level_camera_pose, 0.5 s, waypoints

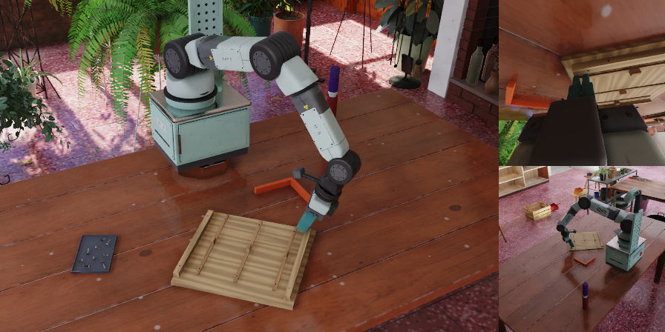R 164 1024 1317, -39 92 11, -28 0 -96, 6. Camera 1068, 1 54 84, 100 -2 0
R541756579461592511472500404006

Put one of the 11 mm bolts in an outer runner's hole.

R539758580461592511472500404000
